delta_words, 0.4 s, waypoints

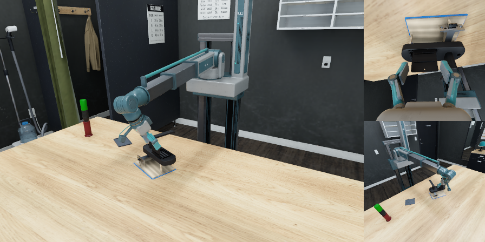R -135 477 981, 37 88 29, -60 0 80, 74. Base. Camera 1378, -1 35 93, 100 2 0

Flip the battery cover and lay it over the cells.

R right 6 up 17 away 4 tipnear 16 tipleft 22 B500500500
